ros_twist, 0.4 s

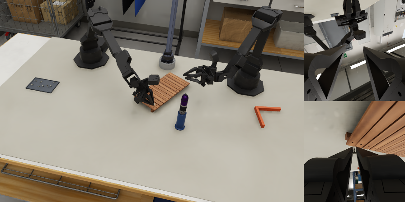R 403 -6 51, -3 59 -80, -100 0 3, 6. L 333 134 196, 34 -94 1, 91 33 26, 36. Camera 1261 138 887, -72 -12 -69, -21 98 4

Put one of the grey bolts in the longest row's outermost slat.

right_twist: {linear: {x: 0.003, y: -0.002, z: -0.022}, angular: {x: 0.00, y: 0.00, z: 0.00}}
right_gripper: {position: 0.002}
left_twist: {linear: {x: 0.000, y: 0.000, z: 0.000}, angular: {x: 0.00, y: 0.00, z: 0.00}}
left_gripper: {position: 0.036}
